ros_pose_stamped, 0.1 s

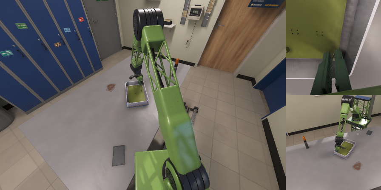R 871 160 34, 7 -15 -99, 91 42 0, 8. Base. Head -4 46. Camera 20 190 745, 69 -5 -72, -7 -100 0
pose: {position: {x: 0.8710, y: 0.1602, z: 0.0344}, orientation: {x: 0.537, y: 0.840, z: -0.043, w: 0.071}}
gripper: {position: 0.0081}
base: {forward: 0.0000, left: 0.0000, turn_left: 0.000}
head: {pan: -0.069, tilt: 0.803}

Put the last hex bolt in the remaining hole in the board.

pose: {position: {x: 0.8746, y: 0.1573, z: 0.0333}, orientation: {x: 0.532, y: 0.840, z: -0.054, w: 0.087}}
gripper: {position: 0.0000}
